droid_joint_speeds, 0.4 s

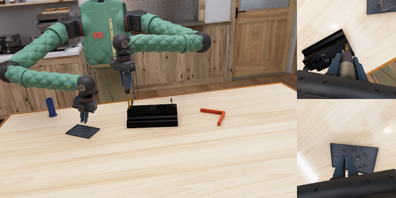R joints 70 34 -84 99 74 -103 -97, 736 -130 53, -14 -24 -96, 28 92 -27, 8. L joints 75 40 -74 112 -99 100 20, 712 108 213, 0 -1 -100, -77 -64 0, 31. Torso joints 662. Base. Camera 1909 113 635, -92 8 -39, 12 99 -8

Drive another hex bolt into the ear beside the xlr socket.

[0.08, 0.00, -0.09, 0.01, 0.02, 0.01, 1.31, 0.92, 0.00, 0.00, 0.00, 0.00, 0.00, 0.00, 0.00, 0.81, -0.002, 0.000, 0.000, 0.000]
